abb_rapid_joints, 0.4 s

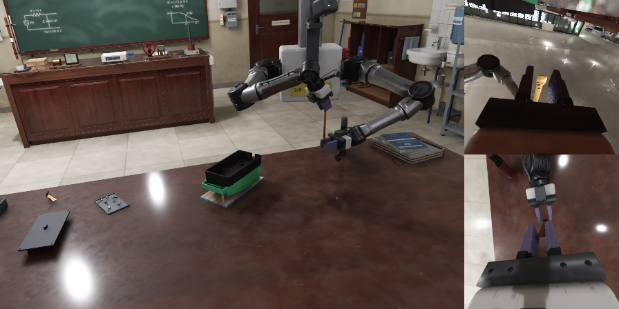R joints 83 21 -65 95 107 -93 -44, 480 7 347, -26 41 -87, 86 52 -2, 16. L joints 79 39 -121 117 -66 -40 -42, 468 22 167, 52 -85 -1, 85 52 -2, 29. Torso joints 312. Base. Camera 1910 -253 779, -91 -9 -41, -7 100 -6
T_ROB_R: MoveAbsJ [82.6,20.7,-65.3,94.5,106.9,-92.7,-44.5], vmax, fine, tool0;
T_ROB_R: g_MoveTo 15.8;
T_ROB_L: MoveAbsJ [79.0,38.9,-121.0,117.0,-66.2,-39.5,-41.7], vmax, fine, tool0;
T_ROB_L: g_MoveTo 29.3;
Set_torso [312.3];
Set_base [0.0,0.0,0.0];

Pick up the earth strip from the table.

T_ROB_R: MoveAbsJ [82.5,20.7,-65.4,94.6,106.8,-92.6,-44.5], vmax, fine, tool0;
T_ROB_R: g_MoveTo 0.1;
T_ROB_L: MoveAbsJ [79.4,41.9,-122.4,119.2,-68.6,-39.7,-40.8], vmax, fine, tool0;
Set_torso [313.5];
